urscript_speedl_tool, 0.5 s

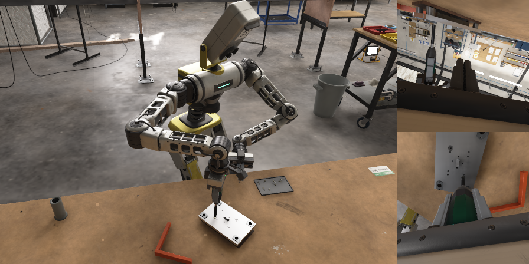R 83 770 733, 1 100 0, -30 0 -95, 35. L 193 835 894, -7 11 -99, 100 0 -7, 2. Base. Camera 925, 1 57 82, 100 -2 0

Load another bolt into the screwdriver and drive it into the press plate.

speedl(in_tool([0.050, -0.146, -0.082, 0.00, 0.00, 0.00]), a=5) # right
rq_move(197) # right
speedl(in_tool([0.000, 0.000, 0.000, 0.00, 0.00, 0.00]), a=5) # left
rq_move(255) # left
set_base([0.000, 0.000, 0.000])
